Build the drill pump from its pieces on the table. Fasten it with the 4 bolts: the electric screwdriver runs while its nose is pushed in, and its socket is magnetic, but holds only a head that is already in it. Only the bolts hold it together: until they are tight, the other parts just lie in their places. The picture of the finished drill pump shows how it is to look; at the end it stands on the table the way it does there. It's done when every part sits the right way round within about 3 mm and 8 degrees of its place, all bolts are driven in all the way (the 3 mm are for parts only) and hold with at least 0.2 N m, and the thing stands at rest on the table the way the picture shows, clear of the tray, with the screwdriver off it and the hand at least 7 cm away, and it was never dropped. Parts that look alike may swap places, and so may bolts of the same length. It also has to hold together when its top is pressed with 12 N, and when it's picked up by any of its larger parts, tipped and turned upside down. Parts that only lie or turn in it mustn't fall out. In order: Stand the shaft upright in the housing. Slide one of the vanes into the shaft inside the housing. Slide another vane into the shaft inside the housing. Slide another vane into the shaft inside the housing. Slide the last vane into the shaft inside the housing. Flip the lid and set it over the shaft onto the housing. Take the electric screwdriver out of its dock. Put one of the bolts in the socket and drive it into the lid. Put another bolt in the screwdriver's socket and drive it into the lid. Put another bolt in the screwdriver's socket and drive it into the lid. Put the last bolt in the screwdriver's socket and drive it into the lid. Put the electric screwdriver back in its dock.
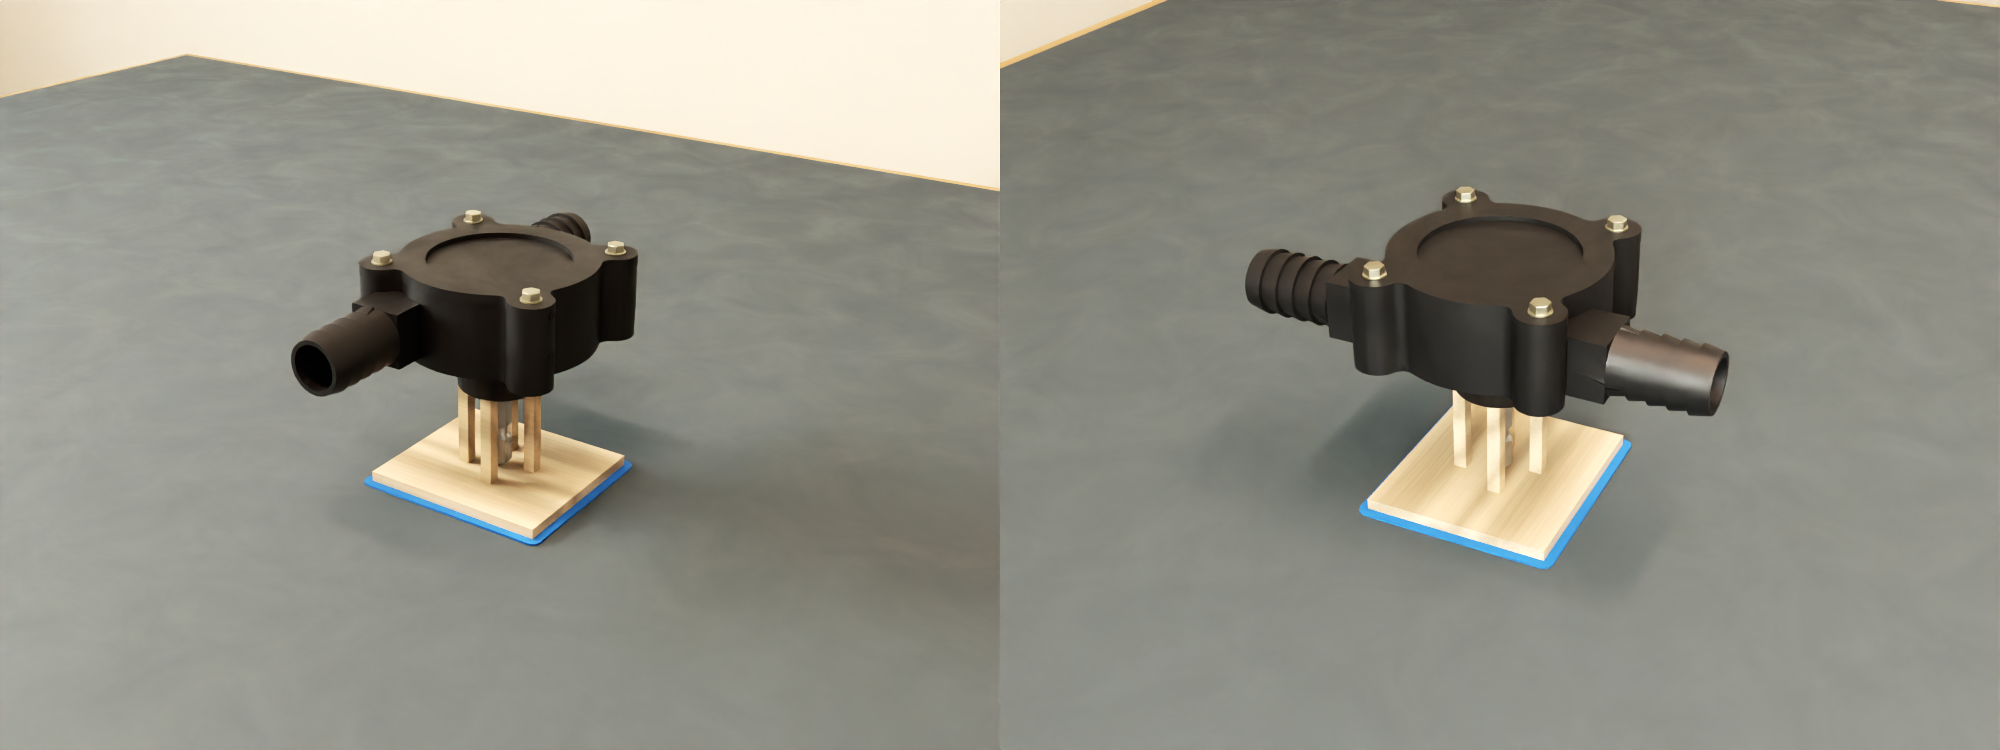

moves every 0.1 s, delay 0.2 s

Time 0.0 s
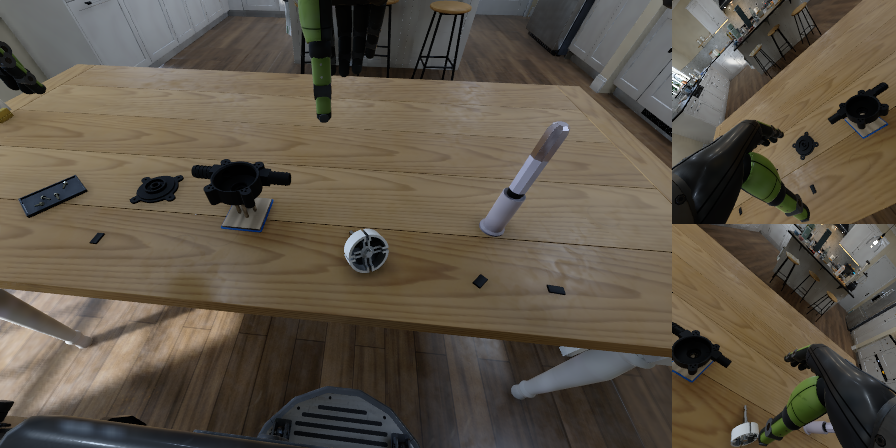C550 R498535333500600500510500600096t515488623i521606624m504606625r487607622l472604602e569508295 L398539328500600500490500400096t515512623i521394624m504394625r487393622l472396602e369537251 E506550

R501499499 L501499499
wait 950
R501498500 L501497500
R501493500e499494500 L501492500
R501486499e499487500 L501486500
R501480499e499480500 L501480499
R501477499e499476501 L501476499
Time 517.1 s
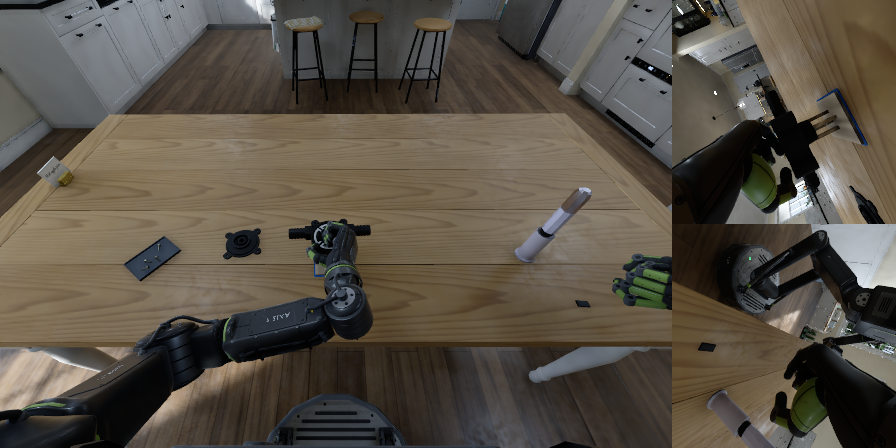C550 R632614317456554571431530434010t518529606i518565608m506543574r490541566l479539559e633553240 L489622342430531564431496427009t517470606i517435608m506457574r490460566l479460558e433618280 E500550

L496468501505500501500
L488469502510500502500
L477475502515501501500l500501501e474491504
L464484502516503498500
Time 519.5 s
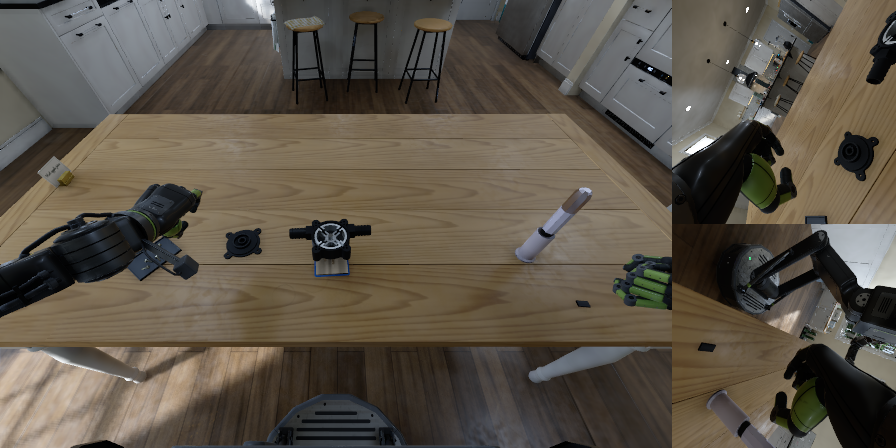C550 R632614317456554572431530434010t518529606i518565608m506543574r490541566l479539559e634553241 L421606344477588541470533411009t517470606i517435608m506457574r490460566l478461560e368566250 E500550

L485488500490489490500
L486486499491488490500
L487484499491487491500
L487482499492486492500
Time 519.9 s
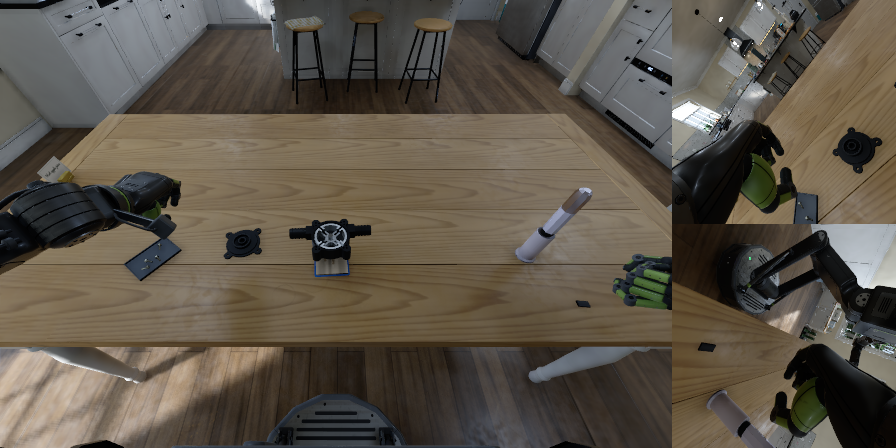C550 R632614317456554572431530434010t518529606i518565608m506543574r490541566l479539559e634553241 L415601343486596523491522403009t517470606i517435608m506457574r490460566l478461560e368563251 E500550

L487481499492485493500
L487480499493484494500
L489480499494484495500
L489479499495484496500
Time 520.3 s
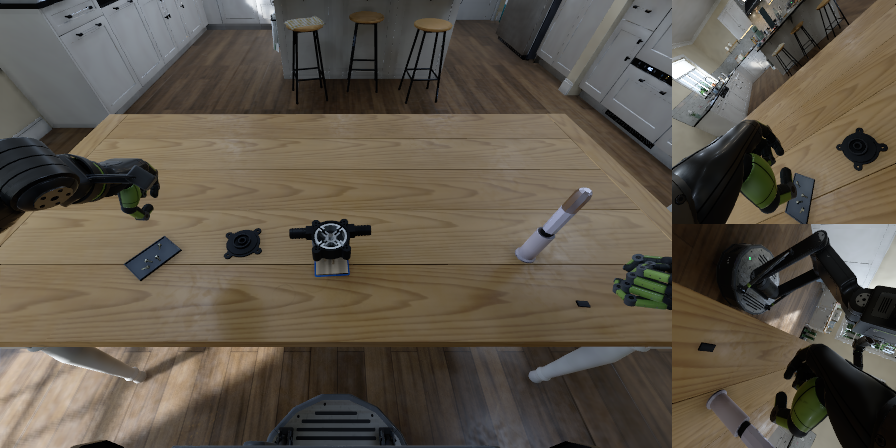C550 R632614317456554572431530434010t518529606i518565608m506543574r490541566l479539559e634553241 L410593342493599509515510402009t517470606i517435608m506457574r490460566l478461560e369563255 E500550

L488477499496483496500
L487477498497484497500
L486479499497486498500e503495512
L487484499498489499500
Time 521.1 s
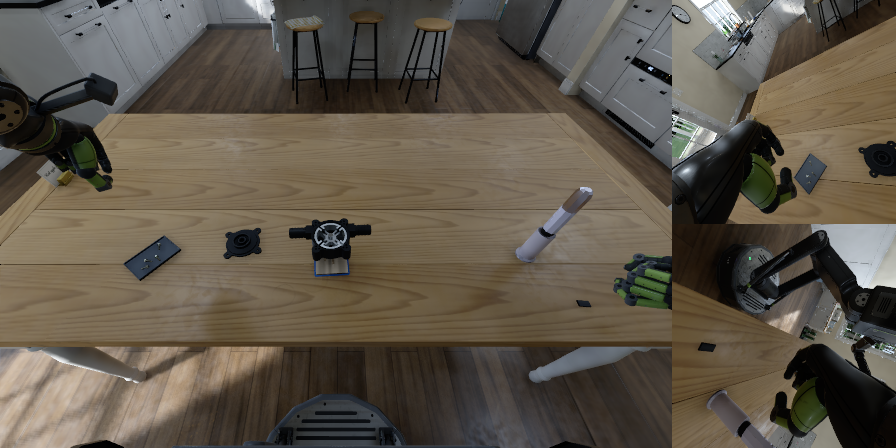C550 R632613317456554571431530434010t518529606i518565608m506543574r490541566l479539559e634553240 L400578341500600500551500414009t517470606i517435608m506457574r490460566l478461560e371561263 E500550

hold
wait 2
B500497500
B500491500
B501483500
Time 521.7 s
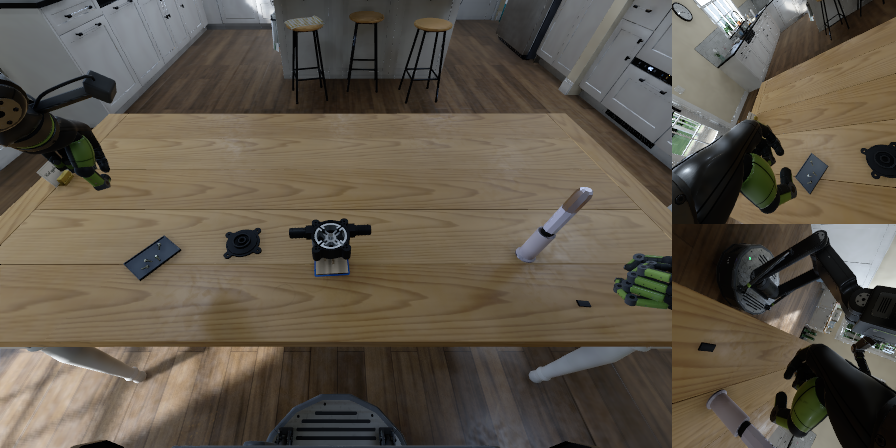C550 R632613317456554571431530434010t518529606i518565608m506543574r490541566l479539559e634553240 L400578341500600500551500414009t517470606i517435608m506457574r490460566l478461560e371562263 E500550

B501474500
B501466500
B501459500
B501453500
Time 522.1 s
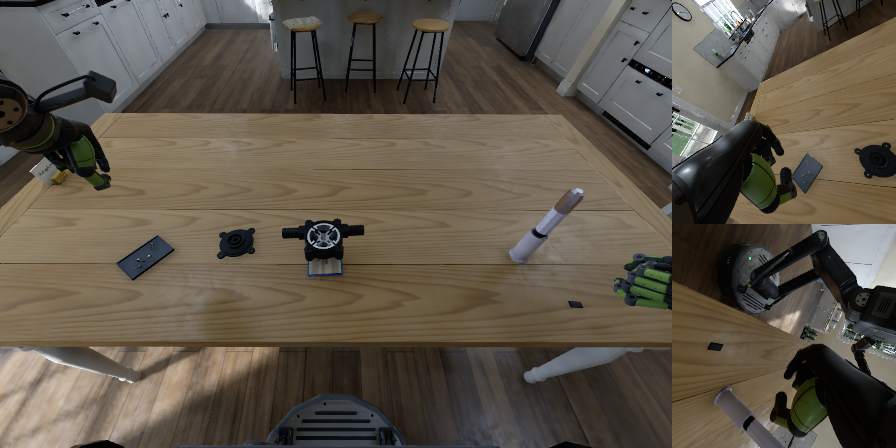C550 R633613317456554572431530434010t518529606i518565608m506543574r490541566l479539559e637553240 L401579341500600500551500414009t517470606i517435608m506457574r490460566l478461560e374562264 E500550

B501448500
B502444500
B502441500
B502438500
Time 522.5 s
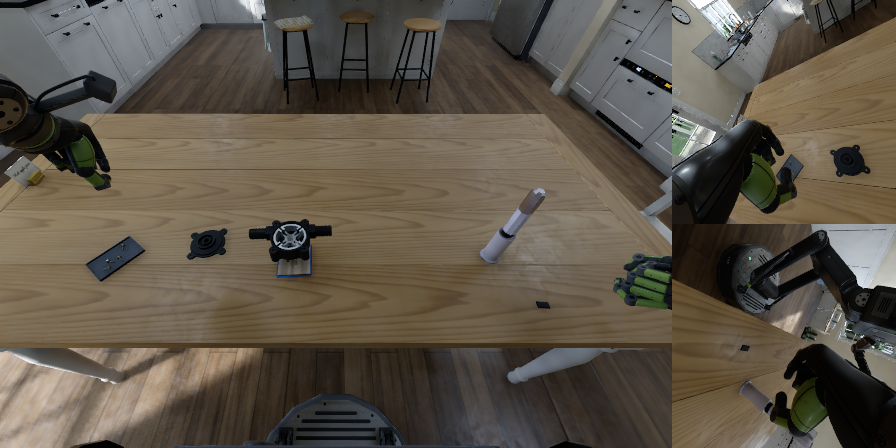C550 R632613317456554572431530434010t518529606i518565608m506543574r490541566l479539559e637553241 L400579341500600500551500414009t517470606i517435608m506457574r490460566l478461560e374562264 E500550

B501438500
B502438500
B502439500
B502441500
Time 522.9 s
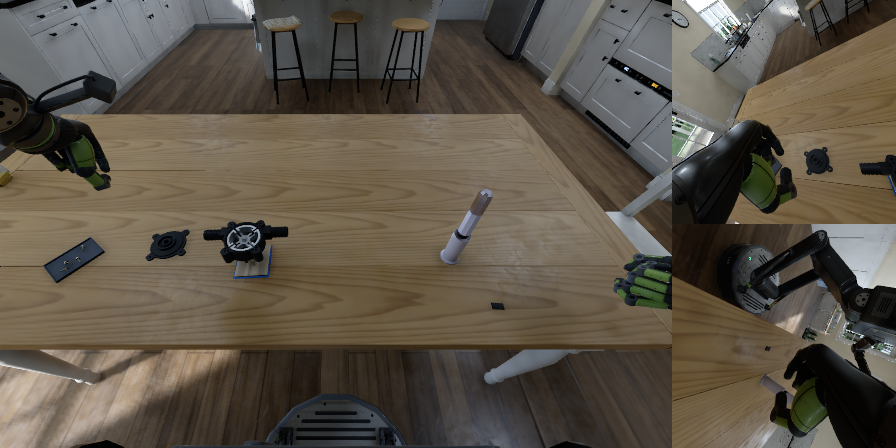C550 R632614317456554571431530434010t518529606i518565608m506543574r490541566l479539559e637553240 L400578341500600500551500414009t517470606i517435608m506457574r490460566l478461560e374562263 E500550

B501444500
B501448500
B501454500
B501462500
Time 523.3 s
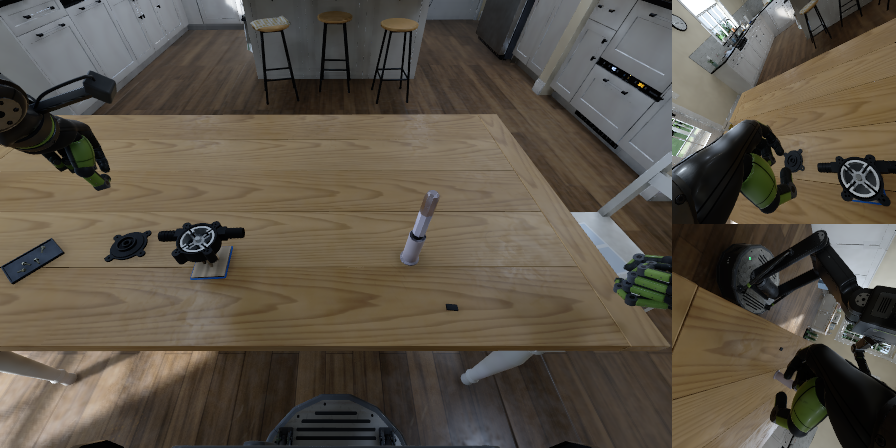C550 R632614317456554571431530434010t518529606i518565608m506543574r490541566l479539559e636553240 L400578341500600500551500414009t517470606i517435608m506457574r490460566l478461560e373562263 E500550

B501469500
B501476500
B501484500
B500492500
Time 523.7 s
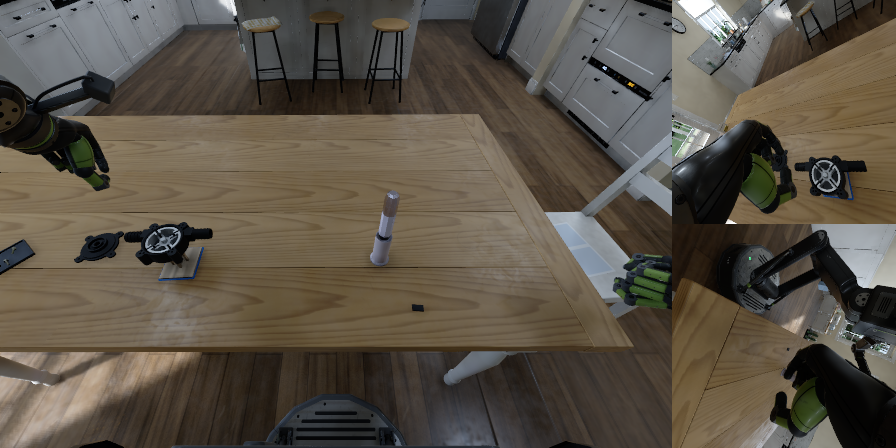C550 R632614317456554571431530434010t518529606i518565608m506543574r490541566l479539559e634552240 L400578341500600500551500414009t517470606i517435608m506457574r490460566l478461560e371561263 E500550

hold
hold
hold
hold
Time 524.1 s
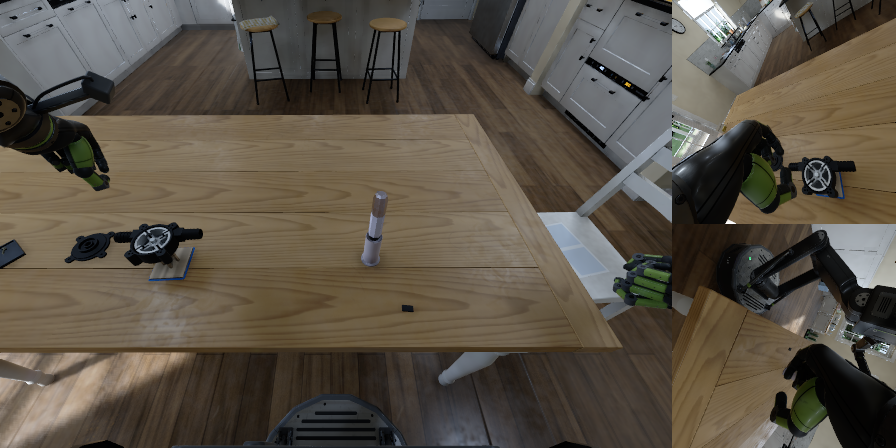C550 R632613317456554571431530434010t518529606i518565608m506543574r490541566l479539559e633552240 L400578341500600500551500414009t517470606i517435608m506457574r490460566l478461560e370561263 E500550

hold
hold
hold
hold
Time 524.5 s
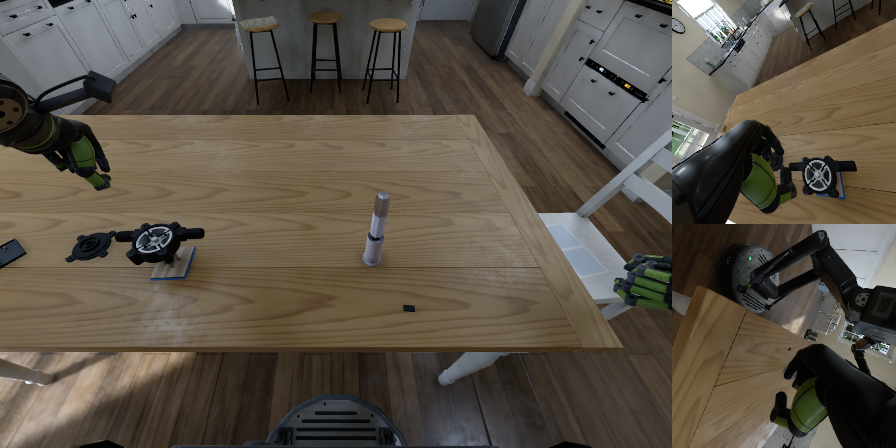C550 R632614317456554571431530434010t518529606i518565608m506543574r490541566l479539559e634553240 L400578341500600500551500414009t517470606i517435608m506457574r490460566l478461560e371562263 E500550

hold
hold
hold
hold
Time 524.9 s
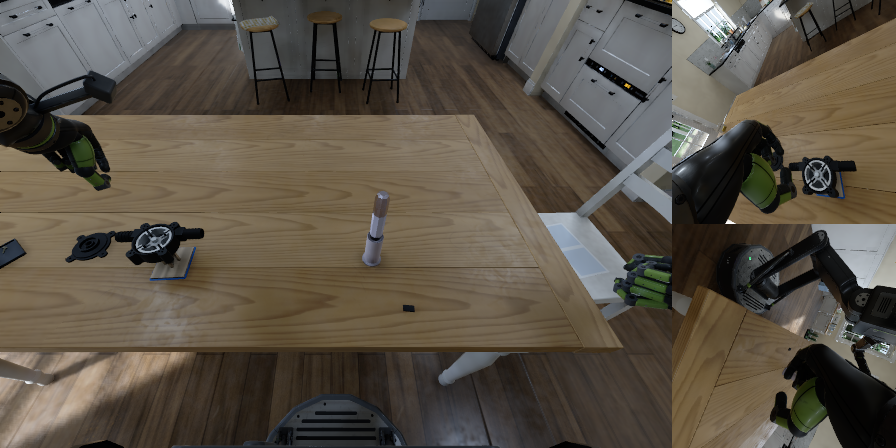C550 R632613317456554571431530434010t518529606i518565608m506543574r490541566l479539559e634553240 L400578341500600500551500414009t517470606i517435608m506457574r490460566l478461560e371562263 E500550

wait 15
L503498499500501499500t500501500
L510495498500503497500
L520495497499504494500
L533498496499505493500
L541504494499506493500
L543510492498506493500
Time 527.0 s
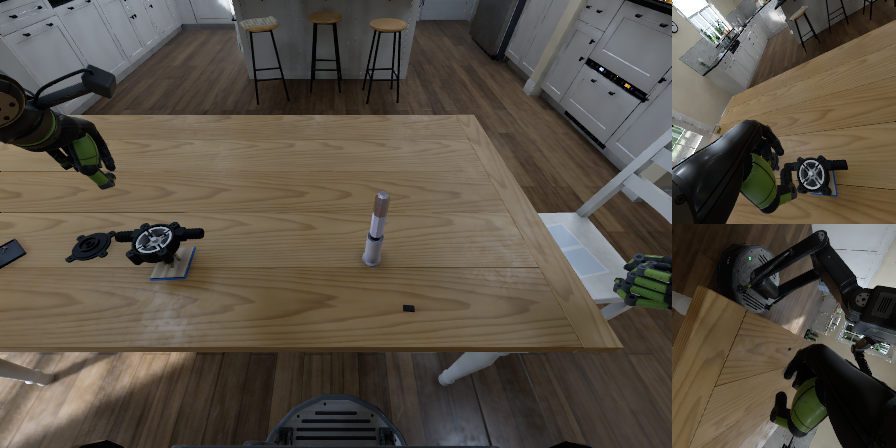C550 R632613317456554572431530434010t518529606i518565608m506543574r490541566l479539559e634553240 L407577340506600499547497412010t517471606i517435608m506457574r490460566l478461560e373563267 E500550

L544514491498506494500
L544514490498506494500
L545515490498506494500
L546518489498505495500
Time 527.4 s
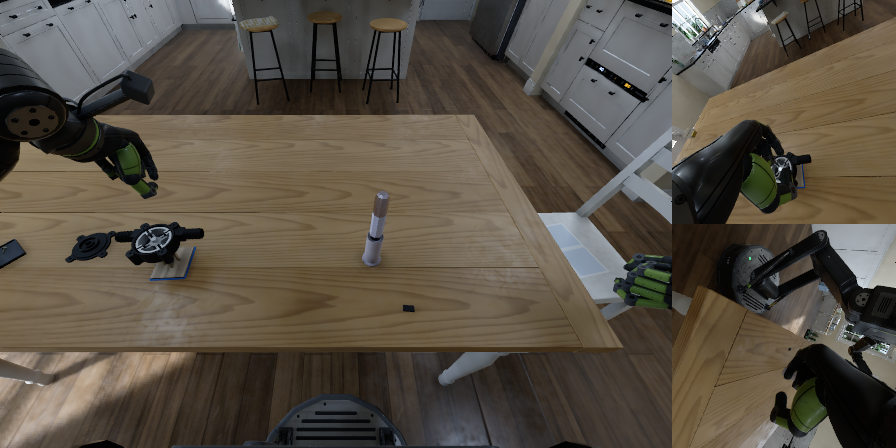C550 R632614317456554571431530434010t518529606i518565608m506543574r490541566l479539559e634553240 L427582337515599496538491408010t517471606i517435608m506457574r490460566l478461560e377567274 E500550

L545519488498505496500
L544520487498505496500e517512519
L542520487498504497500e515504517
L541519485498504497500
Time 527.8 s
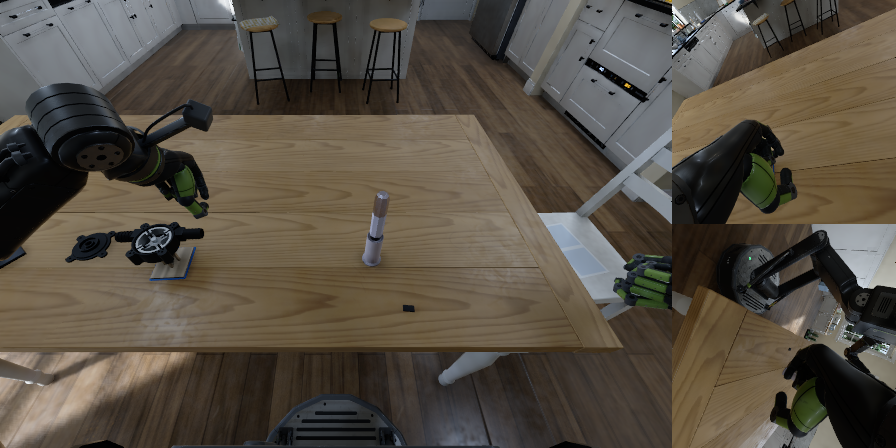C550 R632614317456554571431530434010t518529606i518565608m506543574r490541566l479539559e634553240 L447590332521597492530486406010t517471606i517435608m506457574r490460566l478461560e384573282 E500550

L542519485499504497500
L542521485498505498500e526514521
L544520485499505498500e526505523
L544519485500504498500
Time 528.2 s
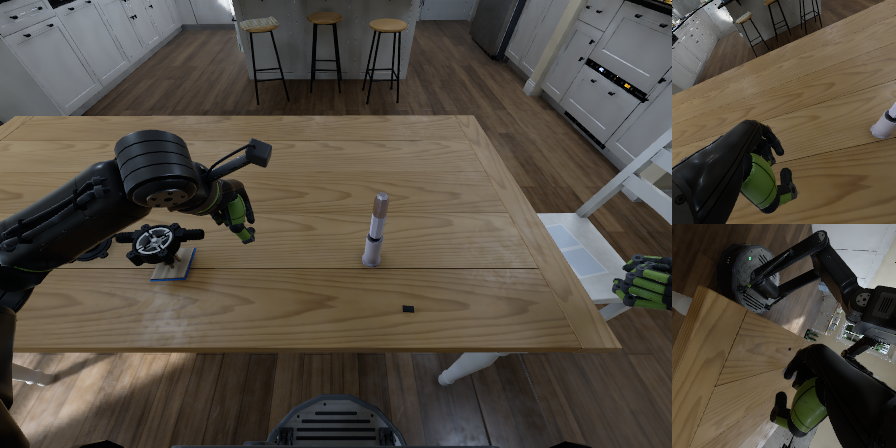C550 R632614317456554571431530434010t518529606i518565608m506543574r490541566l479539559e634553240 L466599326524596488523482404010t517471606i517435608m506457574r490460566l478461560e393578291 E500550

L544519486500504498500e534512520
L544519486500504499500
L544518487501504499500
L543518489501505498500
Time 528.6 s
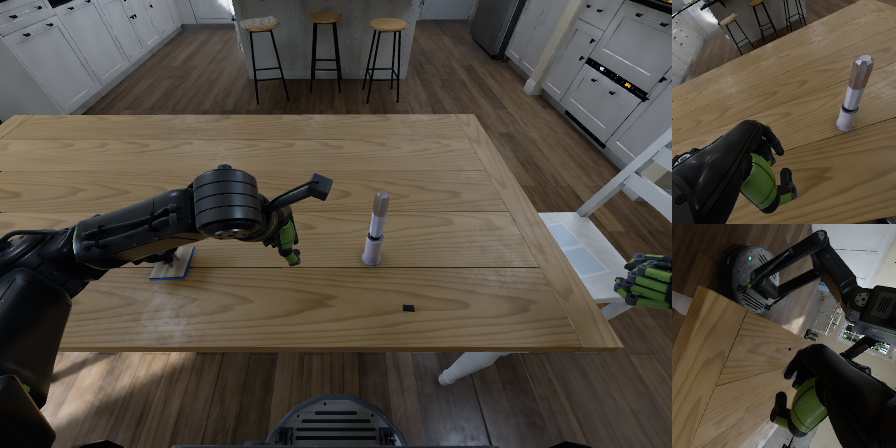C550 R632613317456554571431530434010t518529606i518565608m506543574r490541566l479539559e634552240 L486607321525596485517481403010t517471606i517435608m506457574r490460566l478461560e407582300 E500550

L543519490502505498500
L543518491504505497500e536512506
L544519492505505497500
L543520493505506497500
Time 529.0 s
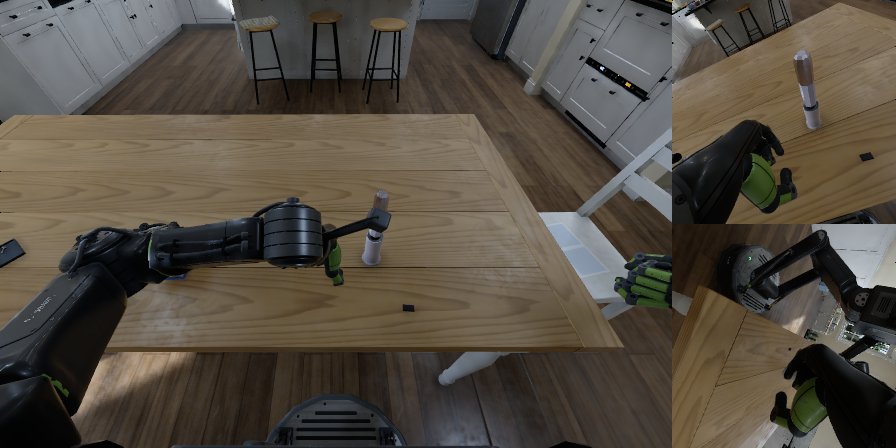C550 R632613317456554571431530434010t518529606i518565608m506543574r490541566l479539559e633552240 L506616316526596486509483402010t517471606i517435608m506457574r490460566l478461560e423588303 E500550

L544523494506506496500
L543527495507506495500e529513496
L537530497507506495500e523516491
L527530499506506496500
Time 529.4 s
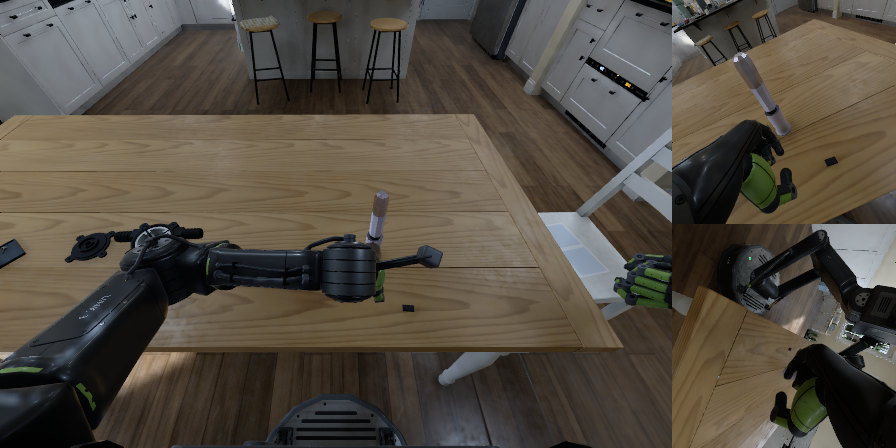C550 R632613317456554571431530434010t518529606i518565608m506543574r490541566l479539559e633552240 L525626314529595491500490400010t517471606i517435608m506457574r490460566l478461560e437594303 E500550

L517527500505504497500
L509523500504502497500
L504516499
L500507499501501499500
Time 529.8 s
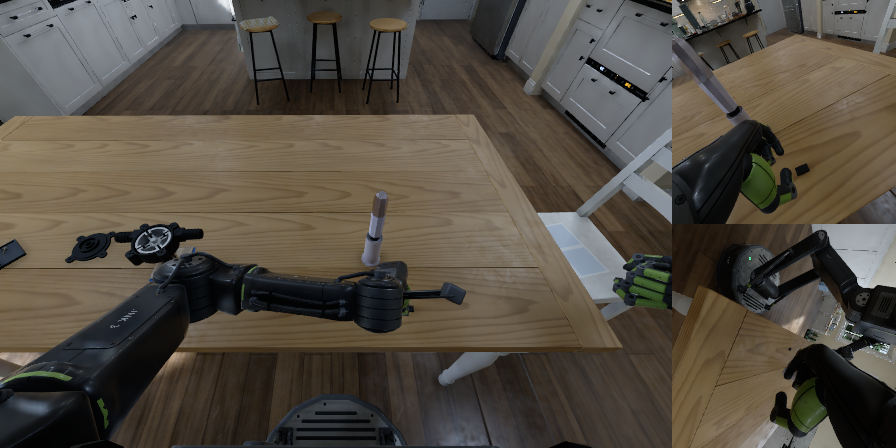C550 R632614317456554571431530434010t518529606i518565608m506543574r490541566l479539559e633552240 L537639314533594496492499400010t517471606i517435608m506457574r490460566l478461560e442601299 E500550

hold
hold
hold
hold
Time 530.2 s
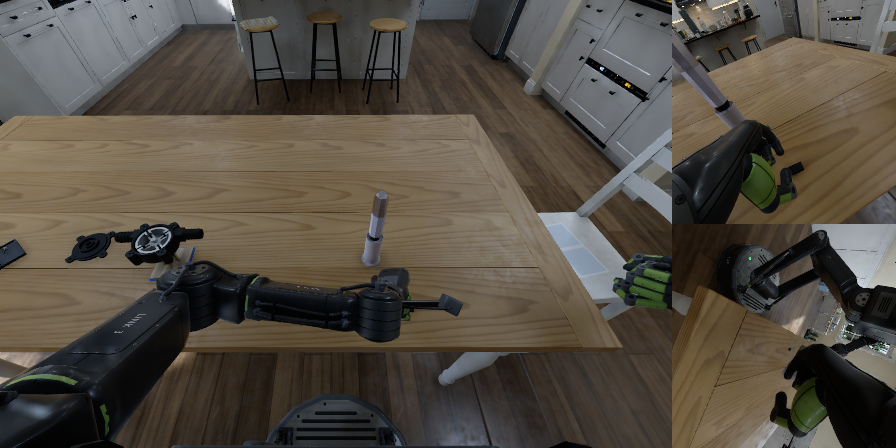C550 R632614317456554571431530434010t518529606i518565608m506543574r490541566l479539559e633552240 L537642314534594497491500400010t517471606i517435608m506457574r490460566l478461560e441602298 E500550

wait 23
L500502500
L501508500500499500500
L502513499
L501515499
L499513499
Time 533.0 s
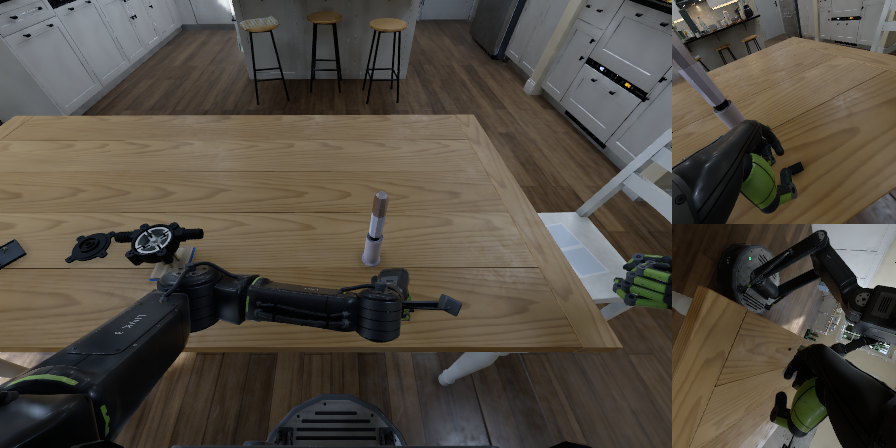C550 R632614317456554571431530434010t518529606i518565608m506543574r490541566l479539559e633552240 L538645314534594497492500400010t517471606i517435608m506457574r490460566l478461560e442603297 E500550

L498510499
L498507499
hold
hold
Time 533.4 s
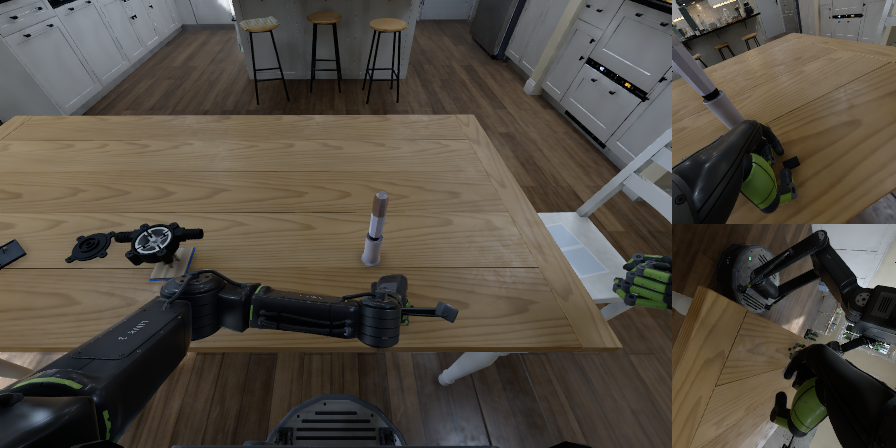C550 R632614317456554571431530434010t518529606i518565608m506543574r490541566l479539559e633552240 L538650314534594497492500400010t517471606i517435608m506457574r490460566l478461560e442605295 E500550

hold
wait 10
L500499499
L501499499
L501499499
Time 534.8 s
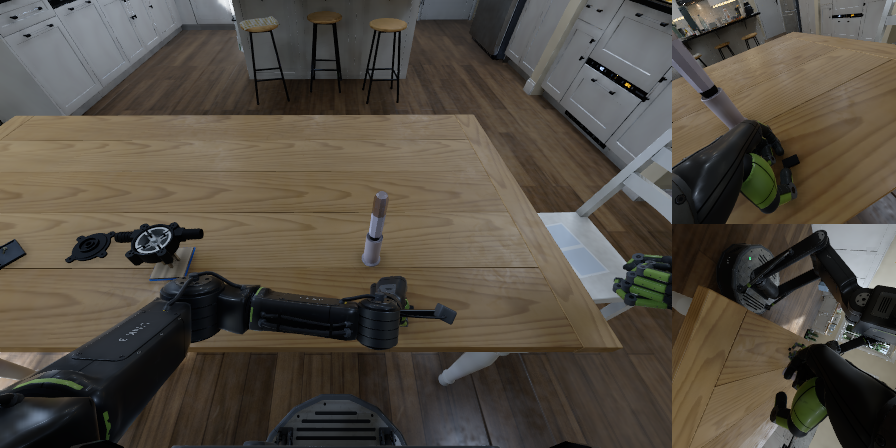C550 R632614317456554571431530434010t518529606i518565608m506543574r490541566l479539559e633552240 L538651314534594497492500400010t517471606i517435608m506457574r490460566l478461560e442605295 E500550

L500499499
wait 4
L499500499
L499501499
L499502500
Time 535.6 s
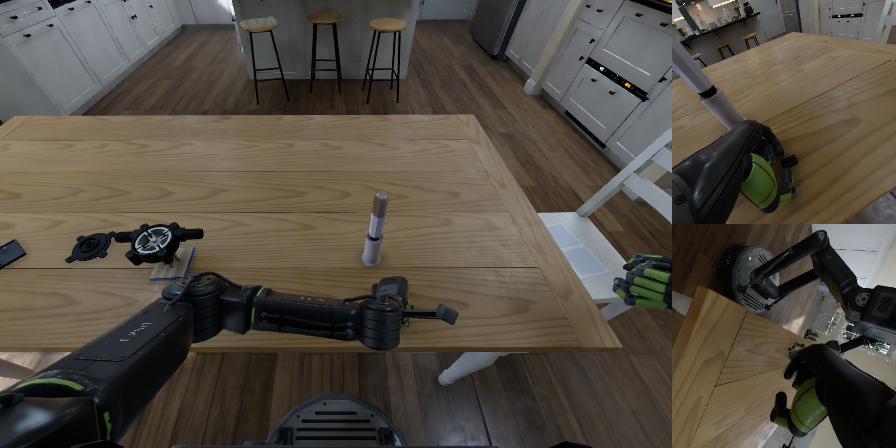C550 R632614317456554571431530434010t518529606i518565608m506543574r490541566l479539559e633552240 L539651314534594497492500400010t517471606i517435608m506457574r490460566l478461560e442606295 E500550

L499502500
L499503499
L499503499t500498500i500502500
L499503499t500499500l501500499
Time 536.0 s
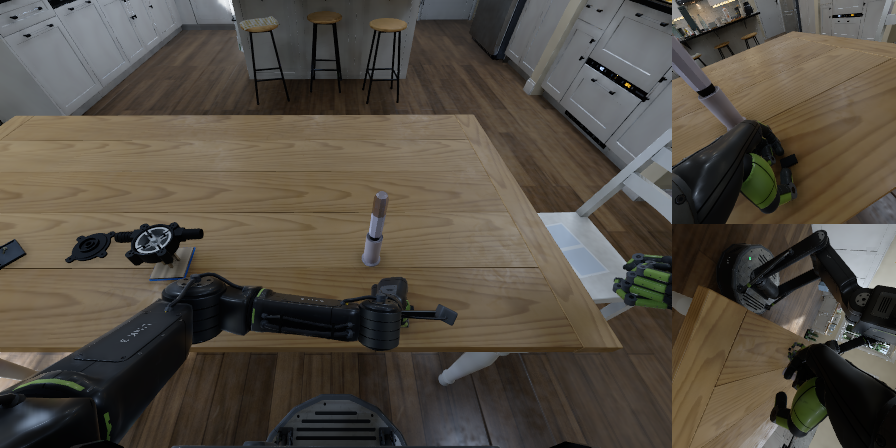C550 R632614317456554571431530434010t518529606i518565608m506543574r490541566l479539559e633552240 L539652314534594497492500400010t517471606i518435608m506457574r490460566l478461560e442606295 E500550

Lt501496500i501504499m500500498r500500498l501499498
Lt501496499i501505498m500500497r500500497l501500497
Lm500500497r500500497l501500497
L499502500t500496499m500500497r500500497l501500497
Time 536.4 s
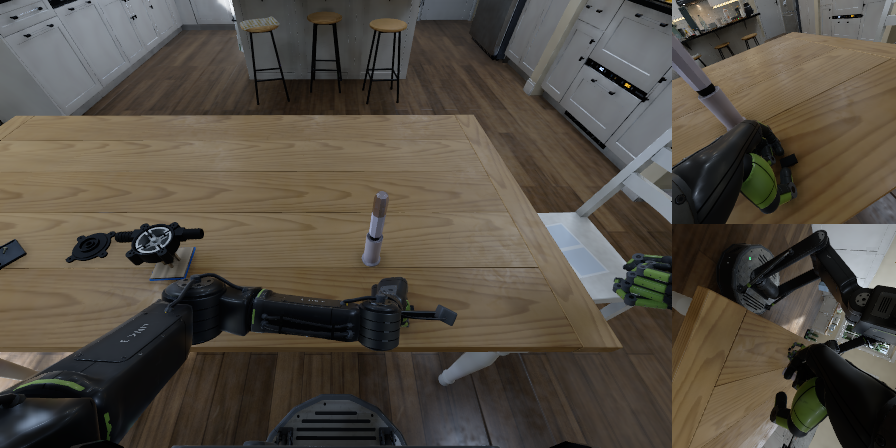C550 R632614317456554572431530434010t518529606i518565608m506543574r490541566l479539559e633552240 L539652314535594497492500400007t518469605i518437607m506457573r490460565l479461559e443606295 E500550

Lt500497500i500502500m500500497r500500497
Lt500497500m500500497r500500497l500500498
L499502500i500502500m500500497r500500497l500500498
Lt500497500i500503500m500500497l500500498
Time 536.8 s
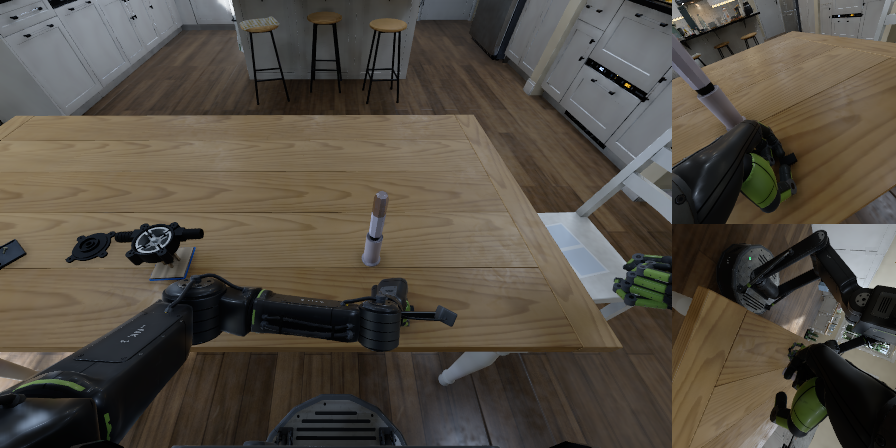C550 R632614317456554572431530434010t518529606i518565608m506543574r490541566l479539559e633552240 L539652314535594497492500400003t518467604i518440606m506457569r490460561l480461555e442606295 E500550

Lt500497500m500500497r500499497l500499498
Lm500500497
Lt500496499m500499498l500499499
Li501504499r500499499l500499499e505548445
